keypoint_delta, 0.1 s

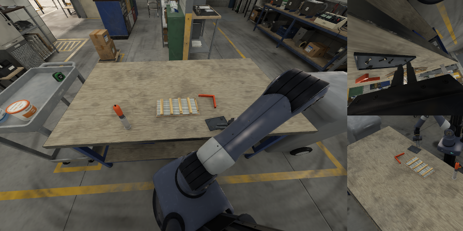R 294 651 401, -64 64 41, -54 0 -84, 11. Base. Camera 688, 0 80 61, 100 0 0

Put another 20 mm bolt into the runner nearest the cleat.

R495502504499501498499501498 B500500500
